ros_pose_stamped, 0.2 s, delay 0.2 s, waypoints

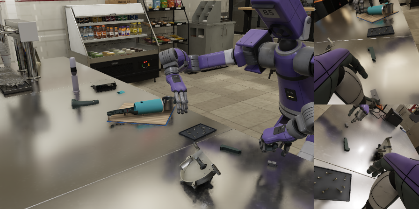R 524 -223 128, 0 -2 -100, 31 95 -2, 96, tips 15 -11 123, 21 104 125, 4 104 126, -13 105 122. L 451 195 64, -31 -17 -94, -47 88 0, 30, tips 15 -15 124, 15 -78 125, 6 -43 74, -10 -40 66. Base. Camera 1285 692 572, -54 -77 -34, -81 58 -2
right_pose: {position: {x: 0.5244, y: -0.2228, z: 0.1281}, orientation: {x: 0.156, y: 0.988, z: -0.012, w: 0.002}}
right_gripper: {position: 0.0960}
right_thumb: {thumb_x: 0.0147, thumb_y: -0.0108, thumb_z: 0.1233}
right_index: {index_x: 0.0207, index_y: 0.1036, index_z: 0.1246}
right_middle: {middle_x: 0.0038, middle_y: 0.1042, middle_z: 0.1255}
right_ring: {ring_x: -0.0127, ring_y: 0.1050, ring_z: 0.1218}
left_pose: {position: {x: 0.4514, y: 0.1954, z: 0.0641}, orientation: {x: 0.238, y: -0.955, z: 0.044, w: 0.173}}
left_gripper: {position: 0.0303}
left_thumb: {thumb_x: 0.0150, thumb_y: -0.0153, thumb_z: 0.1242}
left_index: {index_x: 0.0153, index_y: -0.0777, index_z: 0.1252}
left_middle: {middle_x: 0.0061, middle_y: -0.0434, middle_z: 0.0745}
left_ring: {ring_x: -0.0100, ring_y: -0.0403, ring_z: 0.0659}
base: {forward: 0.0000, left: 0.0000, turn_left: 0.000}

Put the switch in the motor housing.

right_pose: {position: {x: 0.5251, y: -0.2224, z: 0.1291}, orientation: {x: 0.156, y: 0.988, z: -0.013, w: 0.004}}
right_thumb: {thumb_x: 0.0147, thumb_y: -0.0109, thumb_z: 0.1233}
right_middle: {middle_x: 0.0038, middle_y: 0.1043, middle_z: 0.1251}
right_ring: {ring_x: -0.0127, ring_y: 0.1052, ring_z: 0.1218}
left_pose: {position: {x: 0.4514, y: 0.1954, z: 0.0581}, orientation: {x: 0.239, y: -0.955, z: 0.043, w: 0.172}}
left_gripper: {position: 0.0301}
left_thumb: {thumb_x: 0.0153, thumb_y: -0.0157, thumb_z: 0.1245}
left_index: {index_x: 0.0154, index_y: -0.0779, index_z: 0.1253}
left_middle: {middle_x: 0.0060, middle_y: -0.0433, middle_z: 0.0747}
left_ring: {ring_x: -0.0099, ring_y: -0.0404, ring_z: 0.0664}
base: {forward: 0.0000, left: 0.0003, turn_left: 0.000}
